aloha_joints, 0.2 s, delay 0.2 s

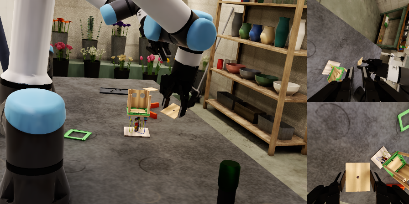R joints 12 5 117 119 79 -24, 466 -149 135, -10 17 -98, -57 79 20, 55. L joints 10 -4 124 147 52 -138, 485 53 272, 24 -67 -70, 27 -65 71, 20. Camera 67 -1169 439, 30 92 -26, 95 -28 10
[0.182, -0.077, 2.161, 2.563, 0.900, -2.414, 0.23, 0.210, 0.086, 2.050, 2.077, 1.379, -0.420, 0.64]

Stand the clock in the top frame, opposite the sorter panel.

[0.221, -0.003, 2.164, 2.705, 0.893, -2.376, 0.26, 0.150, 0.102, 1.975, 1.961, 1.164, 0.005, 0.59]
